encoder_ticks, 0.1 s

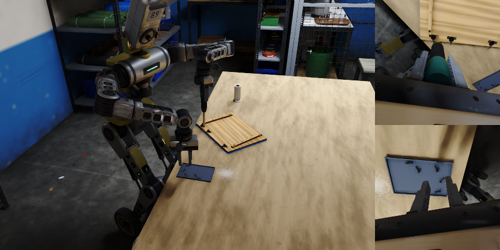R joints 101 45 -116 96 -84 71 -80, 468 -234 65, 0 0 -100, -79 -62 0, 30. L joints 93 40 -79 124 99 -99 -39, 333 117 185, 0 0 -100, 83 -56 0, 36. Torso joints 337. Base. Camera 1139 -1091 888, -52 69 -51, 81 59 -4
3198,2565,724,3137,1094,2859,1134,30,3103,2503,1144,3463,3173,921,1607,36,337,0,0,2048

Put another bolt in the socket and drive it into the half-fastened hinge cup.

3183,2565,717,3135,1082,2842,1036,30,3101,2503,1141,3464,3169,923,1607,26,338,0,0,2048
